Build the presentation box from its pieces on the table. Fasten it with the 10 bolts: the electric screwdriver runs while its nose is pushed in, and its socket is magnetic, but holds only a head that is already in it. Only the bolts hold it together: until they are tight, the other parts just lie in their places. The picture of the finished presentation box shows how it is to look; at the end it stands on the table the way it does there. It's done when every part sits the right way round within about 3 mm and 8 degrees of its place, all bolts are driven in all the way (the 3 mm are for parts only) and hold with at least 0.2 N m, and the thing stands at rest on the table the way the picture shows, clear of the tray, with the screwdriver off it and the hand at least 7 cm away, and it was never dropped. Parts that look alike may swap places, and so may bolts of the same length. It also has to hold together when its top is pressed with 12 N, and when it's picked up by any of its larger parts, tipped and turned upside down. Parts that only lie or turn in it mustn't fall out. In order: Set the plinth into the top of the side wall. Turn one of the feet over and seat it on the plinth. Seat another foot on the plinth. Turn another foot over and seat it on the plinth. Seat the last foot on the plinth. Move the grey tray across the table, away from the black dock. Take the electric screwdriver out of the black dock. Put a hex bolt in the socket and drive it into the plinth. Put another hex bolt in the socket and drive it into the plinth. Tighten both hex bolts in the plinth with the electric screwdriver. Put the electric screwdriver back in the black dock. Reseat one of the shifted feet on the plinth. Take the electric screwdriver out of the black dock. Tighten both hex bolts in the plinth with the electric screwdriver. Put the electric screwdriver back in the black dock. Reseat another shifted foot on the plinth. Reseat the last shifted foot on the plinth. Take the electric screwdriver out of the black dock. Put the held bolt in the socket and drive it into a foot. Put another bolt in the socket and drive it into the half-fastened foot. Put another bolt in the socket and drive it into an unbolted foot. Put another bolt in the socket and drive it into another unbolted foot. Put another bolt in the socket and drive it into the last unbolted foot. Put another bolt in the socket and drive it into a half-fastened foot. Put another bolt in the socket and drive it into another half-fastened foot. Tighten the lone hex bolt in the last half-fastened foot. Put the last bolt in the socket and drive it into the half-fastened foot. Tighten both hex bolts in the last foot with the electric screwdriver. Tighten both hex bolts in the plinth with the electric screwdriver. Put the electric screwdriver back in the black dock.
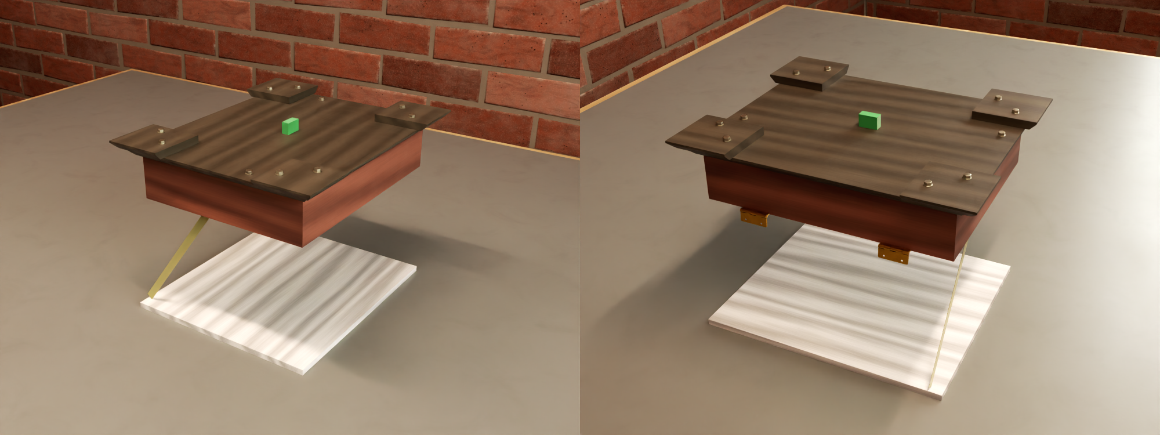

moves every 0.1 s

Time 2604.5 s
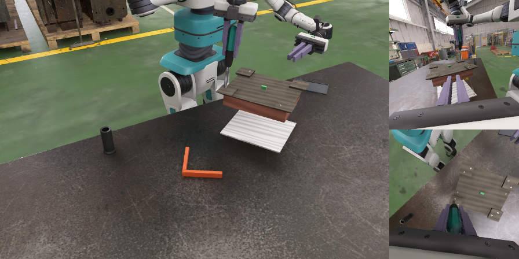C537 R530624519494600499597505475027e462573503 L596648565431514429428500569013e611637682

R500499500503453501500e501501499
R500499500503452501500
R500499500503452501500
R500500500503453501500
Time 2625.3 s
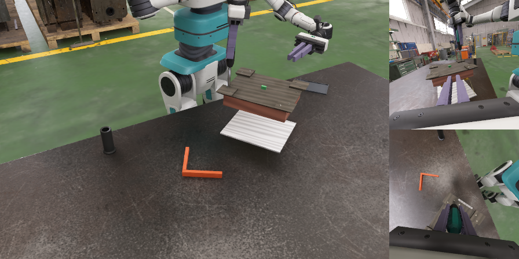C537 R530624519493600500507500600027e463575502 L596648565431514429428500569013e611637681

R500502500500510500500
R501502501500523500500
R500502501500531500500
R500502501500533500500
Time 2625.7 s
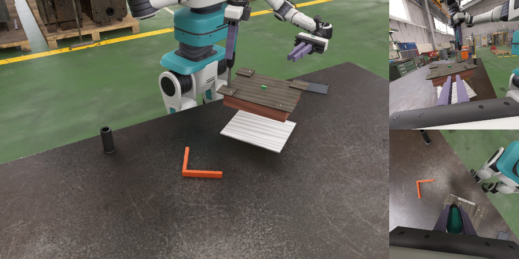C537 R530624519493600502536501593027e463575502 L596648565431514429428500569013e611637681

R499501501500533499500e493498501
R499501500500533499500
R500501500501533500500
R500501499501533500500
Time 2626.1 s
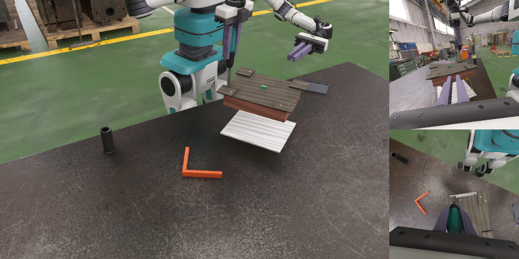C537 R530624519496600505577500564027e460574503 L596648565431514429428500569013e611637681

R500501499500533500500
R500501499500533500500e494497501
R500501500500532501500
R499502500500532500500
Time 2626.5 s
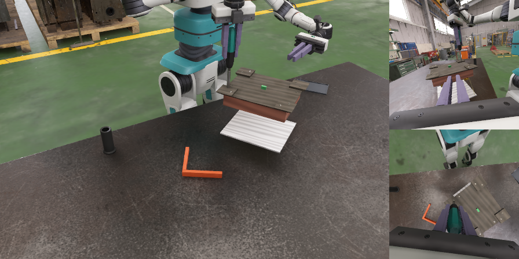C537 R530624518499600507598500519027e458574503 L596648565431514429428500569013e611637681

R499502501500533500500
R499501501500533500500
R500501501501533501500
R500501500501533500500e495497502
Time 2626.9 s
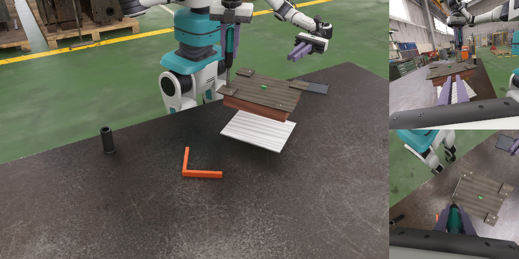C537 R530624518502600506595500469027e456574504 L596648565431514429428500569013e611637681

R499501500500533500500
R500501500500532500500
R500501499500532500500
R501501499500533500500
